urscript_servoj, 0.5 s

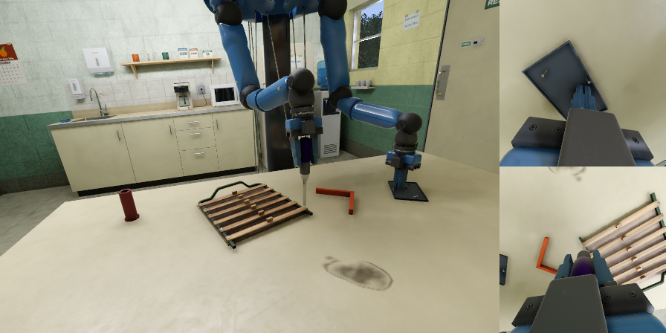R joints -27 21 84 -4 -94 16, 556 8 183, 19 2 -98, 18 -98 1, 39. L joints 25 5 77 2 -82 -86, 425 373 17, 2 -2 -100, -86 -50 -1, 2. Torso joints 774. Base. Camera 1224 -130 412, -94 -4 -33, -2 100 -8
servoj([-0.4670, 0.3747, 1.4627, -0.0686, -1.6470, 0.2764]) # right
rq_move(150) # right
servoj([0.4450, 0.0855, 1.3485, 0.0346, -1.4292, -1.4946]) # left
rq_move(251) # left
set_torso([0.774])
set_base([0.000, 0.000, 0.0000])

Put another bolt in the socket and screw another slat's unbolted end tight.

servoj([-0.4680, 0.3736, 1.4474, -0.0687, -1.6311, 0.2784]) # right
rq_move(175) # right
servoj([0.4451, 0.0856, 1.3477, 0.0348, -1.4286, -1.4948]) # left
rq_move(255) # left
set_base([0.000, 0.000, -0.0004])
